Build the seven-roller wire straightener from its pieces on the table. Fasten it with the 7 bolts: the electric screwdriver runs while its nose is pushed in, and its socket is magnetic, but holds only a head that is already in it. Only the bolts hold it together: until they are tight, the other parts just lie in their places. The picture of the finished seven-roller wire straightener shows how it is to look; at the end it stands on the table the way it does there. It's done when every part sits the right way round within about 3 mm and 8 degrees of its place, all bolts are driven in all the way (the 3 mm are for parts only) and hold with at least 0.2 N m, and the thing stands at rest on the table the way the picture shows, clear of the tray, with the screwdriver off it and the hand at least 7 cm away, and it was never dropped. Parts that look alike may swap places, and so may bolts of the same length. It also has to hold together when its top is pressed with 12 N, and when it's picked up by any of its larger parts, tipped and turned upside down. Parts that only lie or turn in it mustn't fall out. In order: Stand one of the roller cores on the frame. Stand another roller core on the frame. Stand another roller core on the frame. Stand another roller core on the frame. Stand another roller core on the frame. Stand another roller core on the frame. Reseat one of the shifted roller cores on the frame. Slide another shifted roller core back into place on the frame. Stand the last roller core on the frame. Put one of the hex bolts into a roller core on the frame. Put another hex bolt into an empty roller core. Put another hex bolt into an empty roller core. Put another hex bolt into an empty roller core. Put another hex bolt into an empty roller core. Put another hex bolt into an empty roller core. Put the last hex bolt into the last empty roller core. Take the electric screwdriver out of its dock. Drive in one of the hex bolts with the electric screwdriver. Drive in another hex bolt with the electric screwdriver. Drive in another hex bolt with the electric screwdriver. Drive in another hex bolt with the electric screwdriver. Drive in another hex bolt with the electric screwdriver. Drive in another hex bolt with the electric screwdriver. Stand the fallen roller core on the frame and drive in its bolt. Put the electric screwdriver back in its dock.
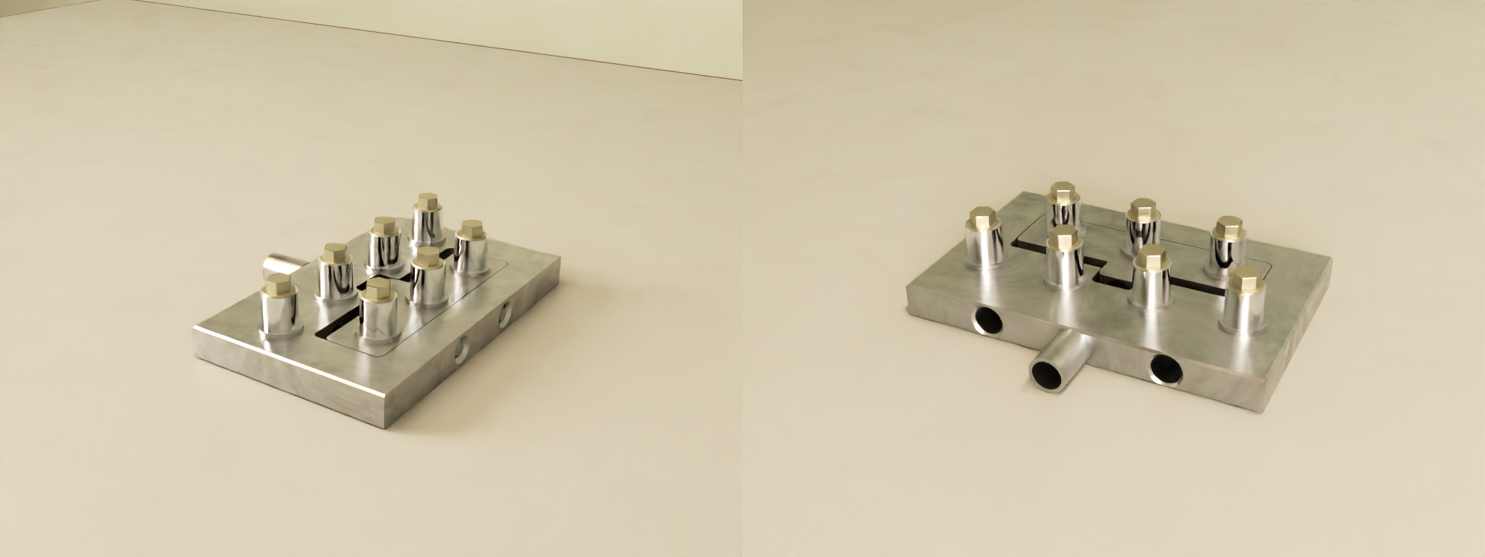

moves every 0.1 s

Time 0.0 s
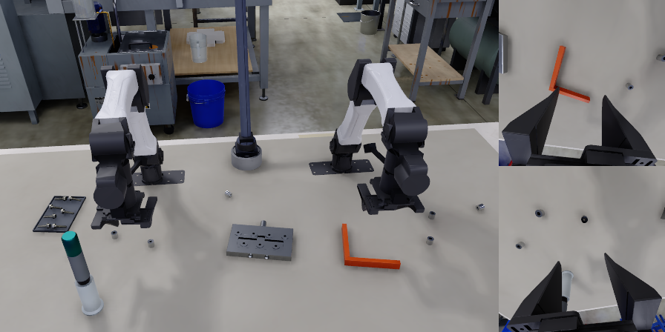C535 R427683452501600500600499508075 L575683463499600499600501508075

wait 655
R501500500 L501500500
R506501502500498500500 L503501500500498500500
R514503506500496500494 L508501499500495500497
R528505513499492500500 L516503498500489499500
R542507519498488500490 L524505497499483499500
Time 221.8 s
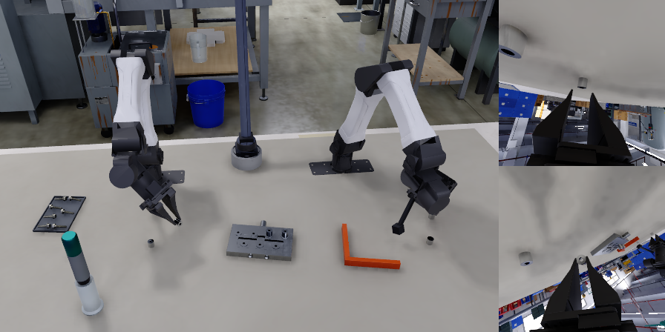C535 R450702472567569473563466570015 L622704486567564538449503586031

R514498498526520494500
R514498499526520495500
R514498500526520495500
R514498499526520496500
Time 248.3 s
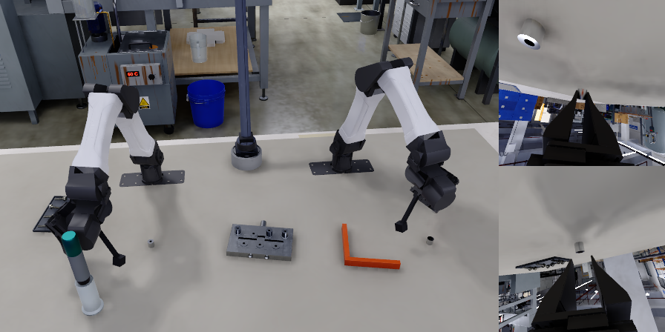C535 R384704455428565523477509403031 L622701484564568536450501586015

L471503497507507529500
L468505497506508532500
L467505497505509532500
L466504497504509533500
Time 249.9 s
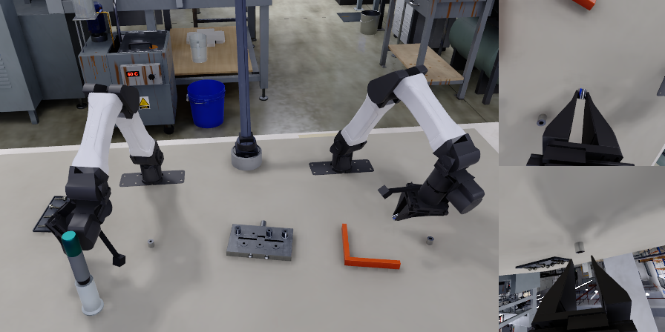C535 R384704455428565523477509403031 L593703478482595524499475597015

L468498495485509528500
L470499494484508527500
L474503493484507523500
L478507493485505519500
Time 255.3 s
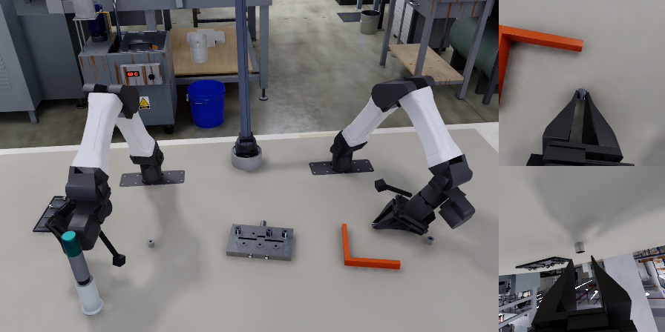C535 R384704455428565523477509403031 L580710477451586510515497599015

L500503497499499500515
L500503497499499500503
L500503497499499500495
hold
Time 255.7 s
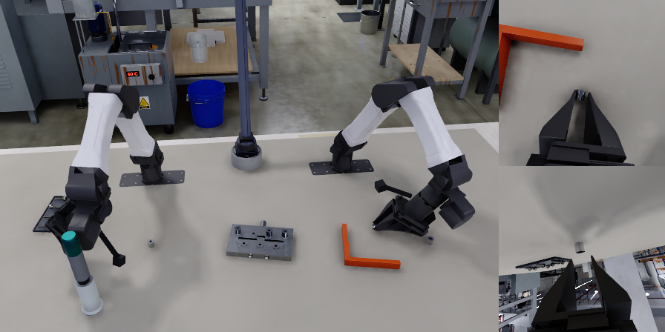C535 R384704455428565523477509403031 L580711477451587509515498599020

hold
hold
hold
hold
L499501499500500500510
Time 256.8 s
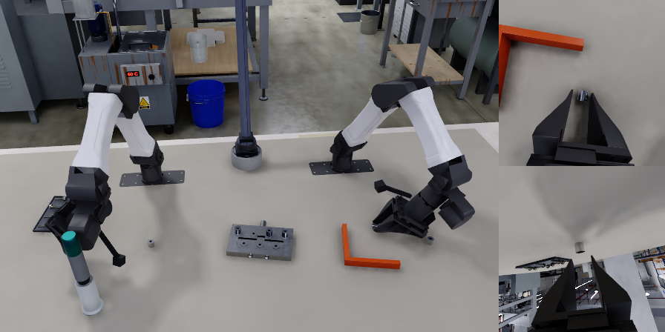C535 R384704455428565523477509403031 L580711476451587509515498599030

L500493498
L499488499
L498483501
L498479502502500499500
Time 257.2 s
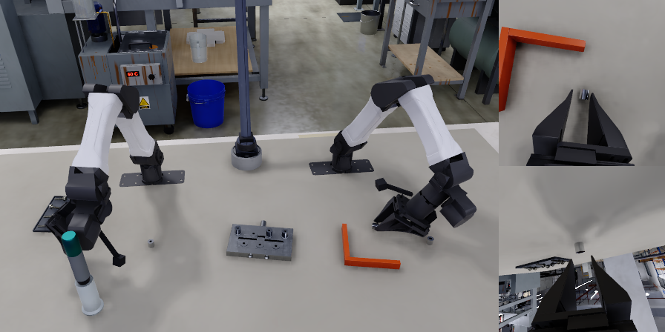C535 R384704455428565523477509403031 L580708475452587508516499599030

L498480502504501495500
L498484504507502490500
L499490505510503484500
L501494506511504479500
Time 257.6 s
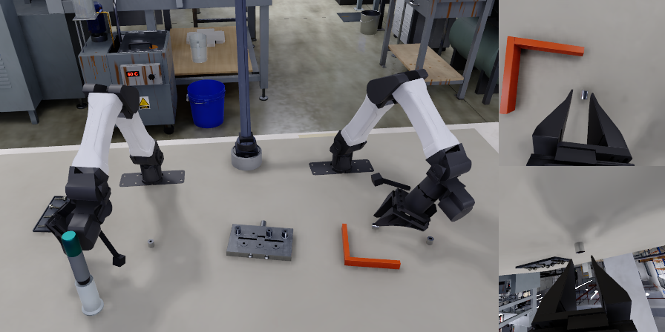C535 R384704455428565523477509403031 L579703475459590512519495598030

L503497507512504476500
L505498507511504473500
L506499507509503471500
L507499507507502470500
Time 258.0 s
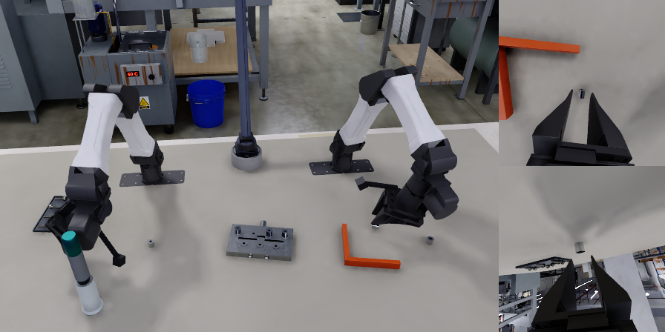C535 R384704455428565523477509403031 L578703476478595520522484596030

L508499505505501470500
L508499504503501470500
L509499503500501469500
L509498502498501469500
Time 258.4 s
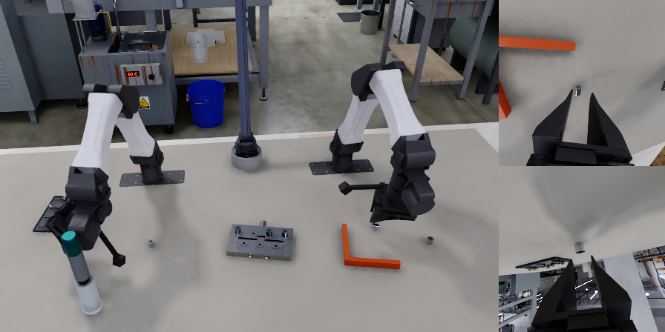C535 R384704455428565523477509403031 L578702477508597524521475595030

L509498499495500469500
L510498497493500469500
L510498495490500470500
L510497495488500471500
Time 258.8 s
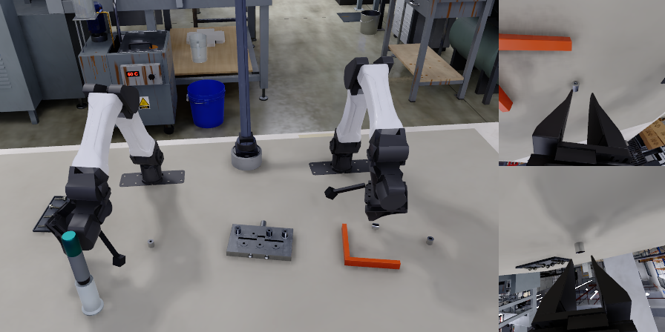C535 R384704455428565523477509403031 L578702478533592518518475595030

L510496494486500471500
L509496493484500472500
L509495492482500473500
L509495491480501474500
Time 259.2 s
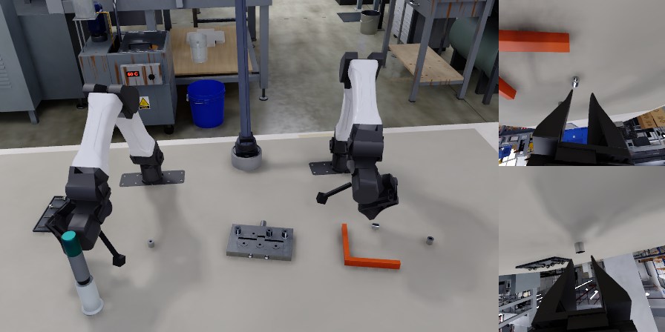C535 R384704455428565523477509403031 L578701479555583506516482597030

L508495490479501476500
L507496489478501477500
L507500489480501481500
L507505489483500485500
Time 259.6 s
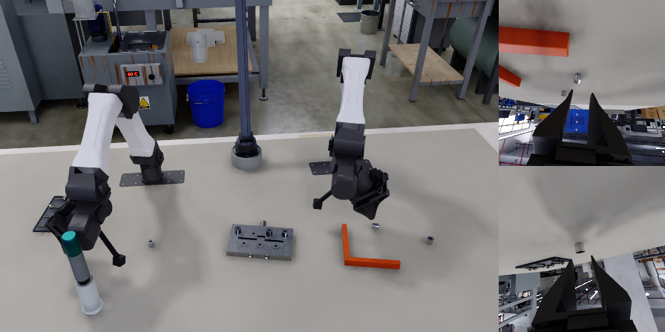C535 R384704455428565523477509403031 L578701479568573494517492598030

L506508489486499489500
L504509490
L503507491
hold
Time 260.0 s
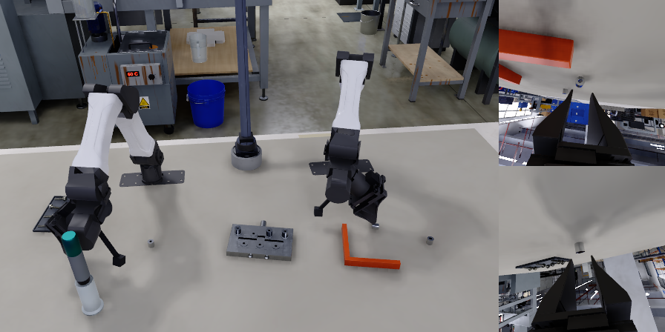C535 R384704455428565523477509403031 L579704477574566487517500599030

L502502494
hold
hold
L501500497
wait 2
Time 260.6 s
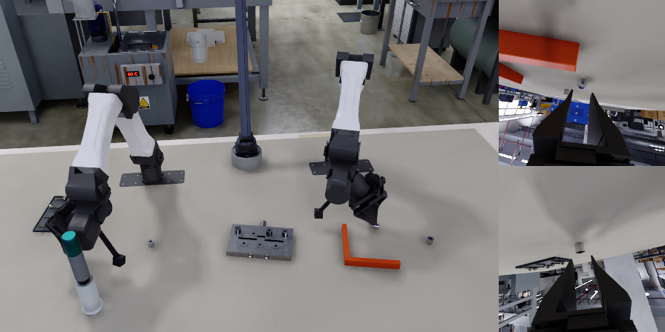C535 R384704455428565523477509403031 L579705476574566486517502599030

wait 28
L502501498
L503504498
L503508497
L503511497
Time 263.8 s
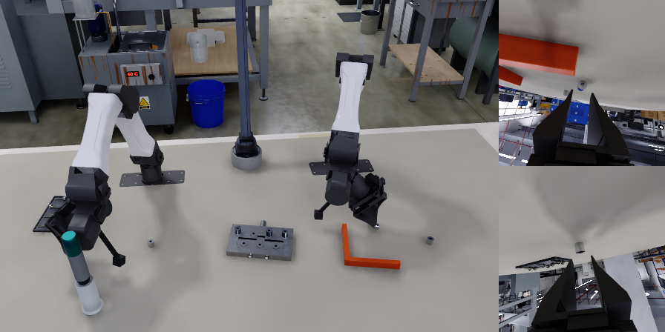C535 R384704455427565523477509403031 L580706477574566487516502599030

L501512497
L501510496
L500507496
hold
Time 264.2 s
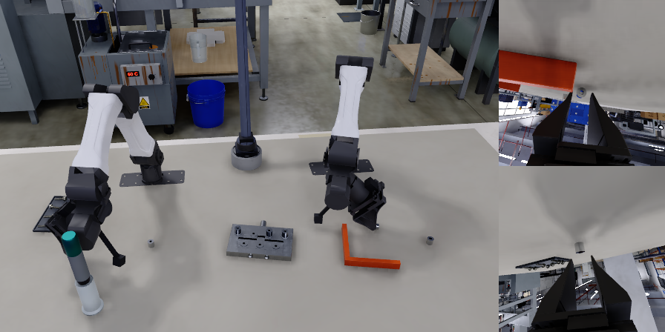C535 R384704455427565523477509403031 L580709476574566487516502599030

hold
hold
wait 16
L502500499499500499495
hold
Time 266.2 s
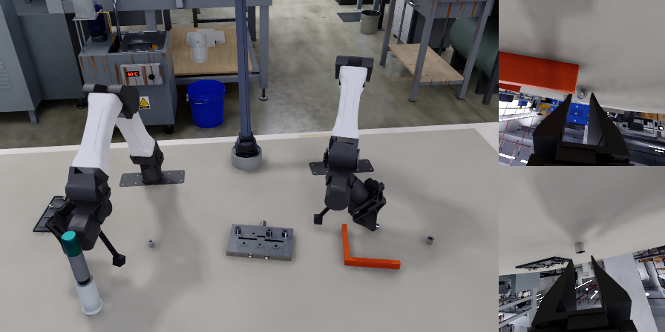C535 R384704455427565523478509403031 L579710476574566486516503599026

L502500499499500499495
hold
L501499498499500499495
hold
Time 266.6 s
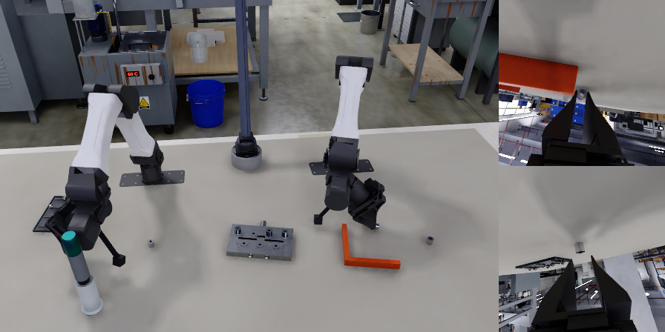C535 R384704455427565523477509403031 L579710476574566486516503599016

L501499498500500499495
hold
hold
hold
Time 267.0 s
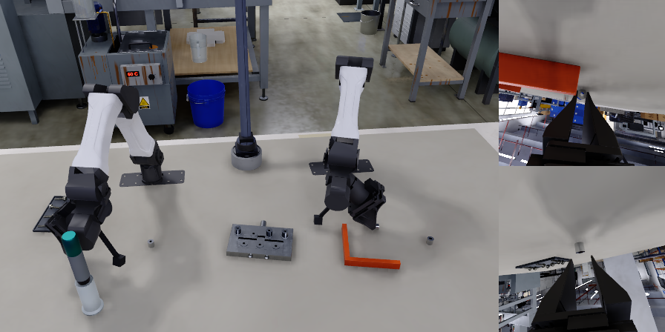C535 R384704455427565523477509403031 L579710476574566486516503599015

L502500500500500499495
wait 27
L501499500
L501498500
L501496500
L502492500
L502487500
L501482500500500500500
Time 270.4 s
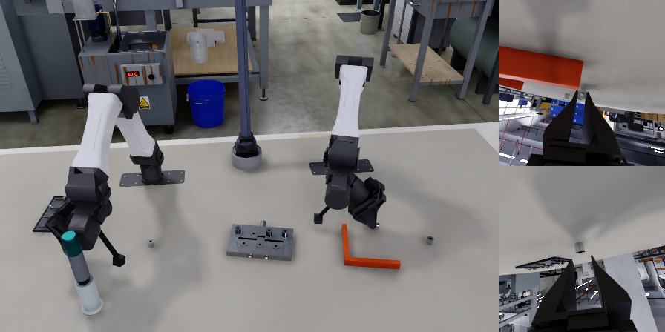C535 R384704455427565523478509403031 L579708475574566486516504599015

L500480499500500501500
L495481497502500505500
L489484494503500510500
L481490491505500516500
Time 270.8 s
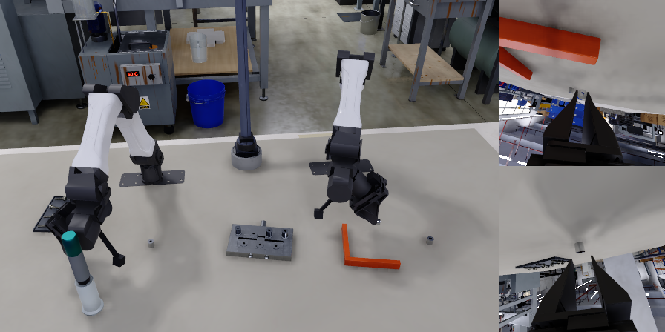C535 R384704455427565523478510403031 L579703473572567485515506599015

L474495489506500521500
L468499488507500525500
L464502488508500528500
L460502489508500530500
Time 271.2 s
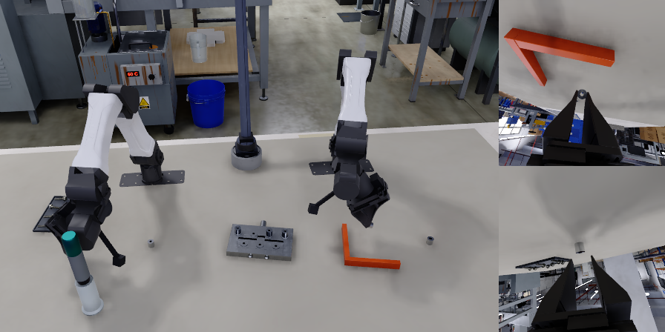C535 R384704455427565523478510403031 L571700466556582488512506599015

L458502489508501531500
L455501490508501531500
L454500491507501531500
L452499492507501531500
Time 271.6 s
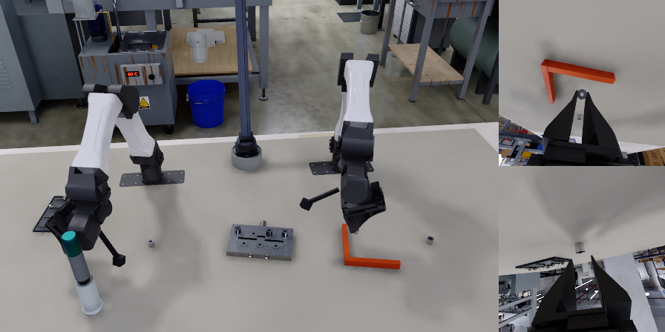C535 R384704455427565523478510403031 L560700461532594492511505599015

L451498493507501531500
L450498494507501531500
L449497494506501531500
L448496496506502531500
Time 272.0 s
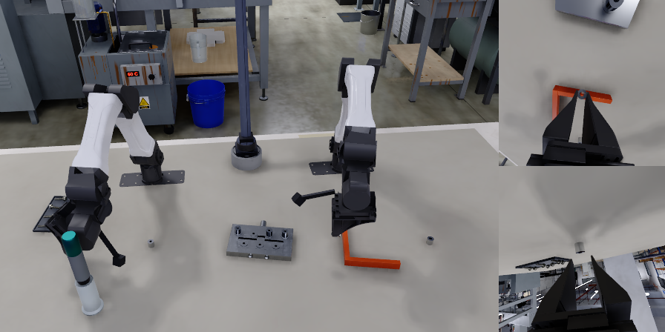C535 R384704455427565523478510403031 L548700458506600497510503599015

L447495496505502531500
L447494496505502531500
L447492495504501532500
L445491495504501532500
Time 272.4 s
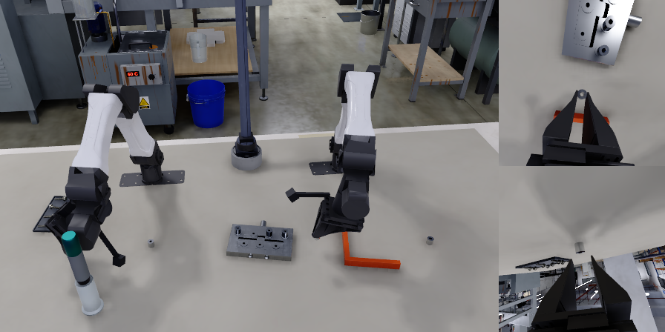C535 R384704455427565523478510403031 L534699458480598502511500599015

L444490494503501532500
L444490495503501531500
L446491496502500530500
L452495496502500527500
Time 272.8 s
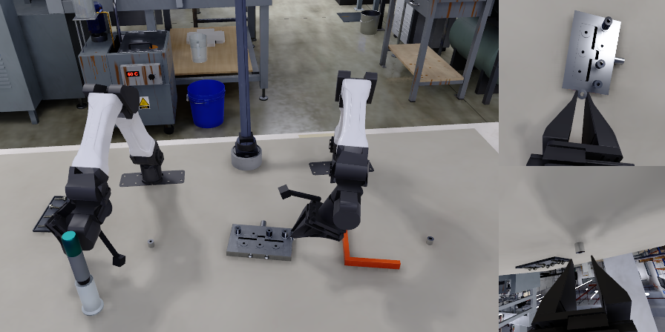C535 R384704455427565523478510403031 L520698458455589507513499599015

L462501497501499522500
L473505496501499517500
L483507495
L490506495
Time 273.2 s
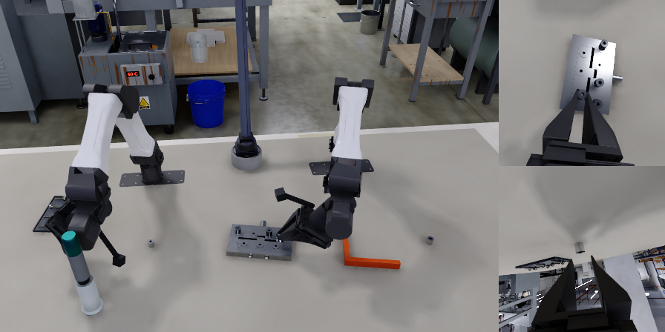C535 R384704455427565523478510403031 L513701458443582509513499599015

L494504495
hold
hold
hold
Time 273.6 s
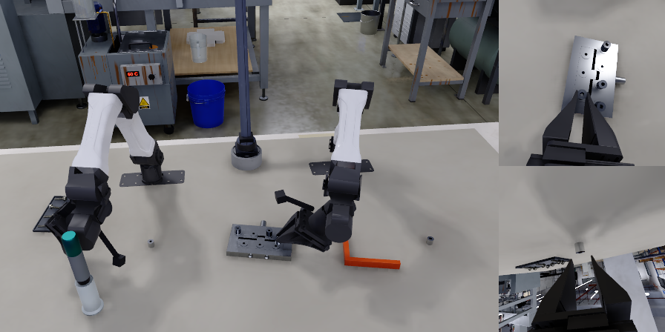C535 R384704455427565523478510403031 L512701457441581508513500599015

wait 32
L497500500
L496502500
L495504500
L495505499
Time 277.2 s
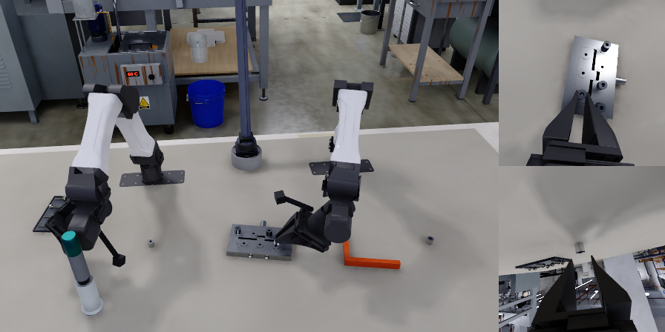C535 R384704455427565523478510403031 L512702457441581508513500599015

L495505499
hold
hold
hold
hold
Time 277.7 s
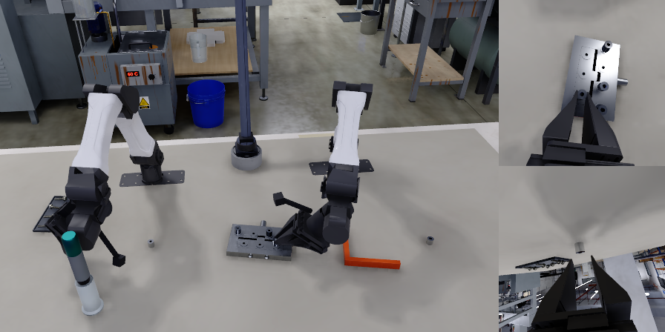C535 R384704455427565523478510403031 L511703457441581507513500599015

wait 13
L499501500
L500503499
L500504499
L500504499
hold
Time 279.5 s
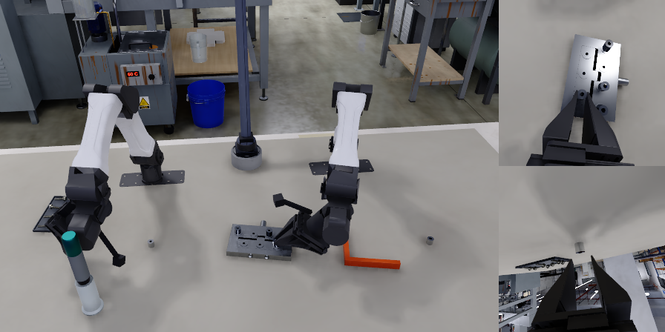C535 R384704455427565523478510403031 L512704457441581507512500599015

hold
hold
hold
hold
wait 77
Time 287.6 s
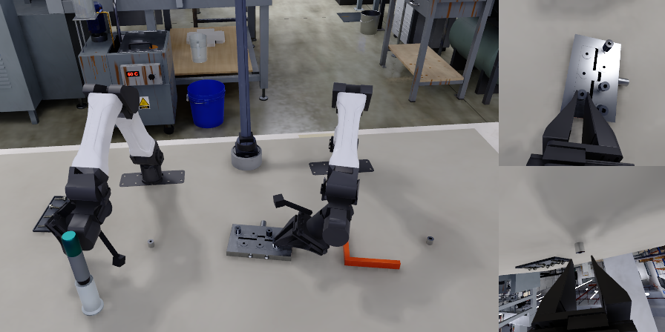C535 R384704455427565523478510403031 L512704457441580508512500599015

R498500500 L499501500499500501514
R498502500 L499501500499500501510
R497506500 L499500500
R496510500 L499497499
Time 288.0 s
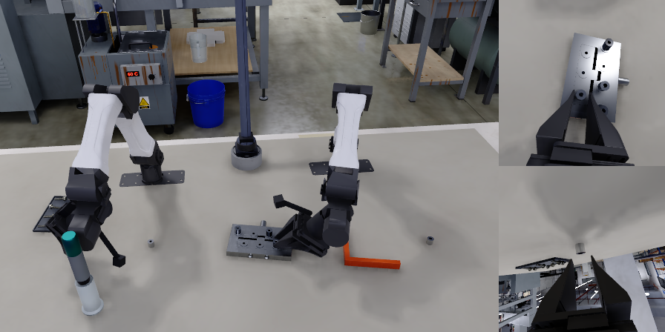C535 R384705455427565523477510403031 L512705457441580508512500599025

R496514500 L499493498
R497514499 L499488499
R497512498 L501482498
L505479498500500499500
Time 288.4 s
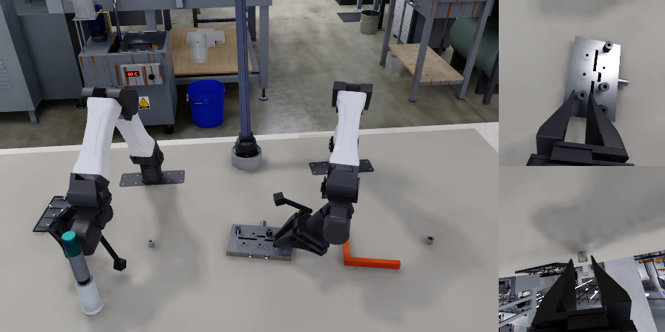C535 R383709456428565524478510403031 L512702456441580506512501599025

R498504498 L512480497500499496500
L524485494499498490500
L538492491497497484500
L551499488496496478500
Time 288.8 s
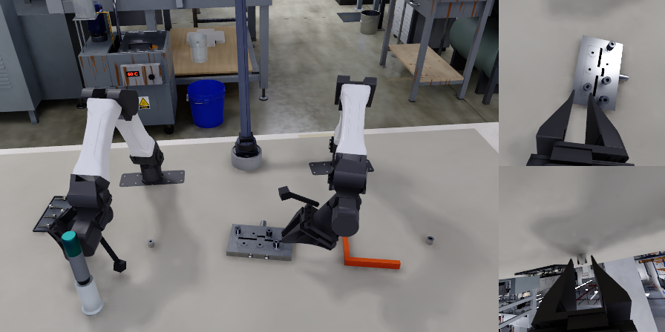C535 R383710455427565523478510403031 L518697453446584502509504600025

L560504487496496473500
L565506488496496471500
L568507491497496469500
L570507494497496469500
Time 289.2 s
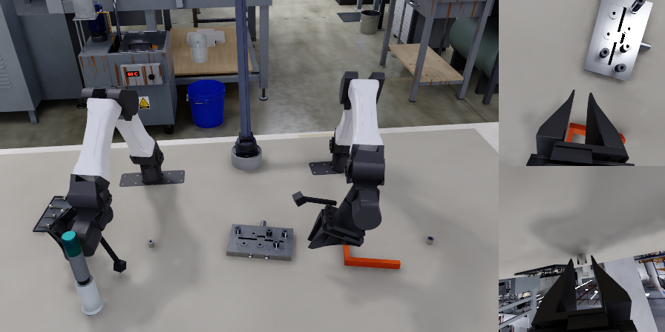C535 R383710455427565523478509403031 L534698447467594495504507600025

L571506497498496468500
L571505499498496468500
L571503500499496468506
L571502503499496468500
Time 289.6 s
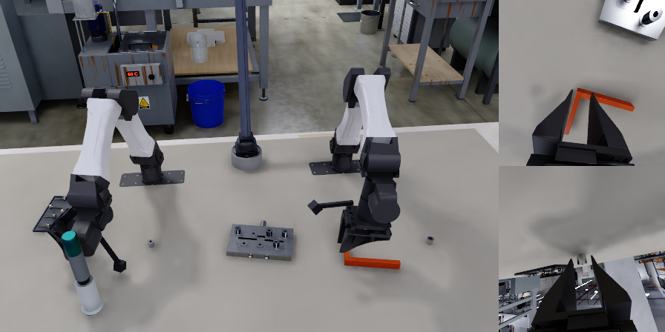C535 R383710455427565523478509403031 L553699446494599491501509600031

L571501505500496468500
L570500508501495468500
L570501510502495468500
L569500513503495469500
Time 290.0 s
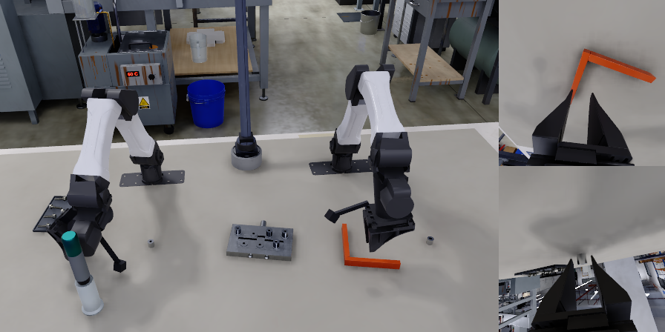C535 R383710455427565523478509403031 L572699447522597492497509600031

L568499515503495469500
L568498517503495469500
L567497518503495469500
L566496519503495468500
